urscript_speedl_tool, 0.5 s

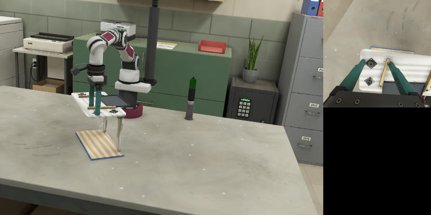R -221 465 1301, -1 100 1, -45 -1 89, 72. Camera 669, 3 32 95, 100 -9 0

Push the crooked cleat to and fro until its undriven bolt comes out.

speedl(in_tool([0.000, -0.003, -0.001, 0.00, 0.00, 0.00]), a=5)
rq_move(80)
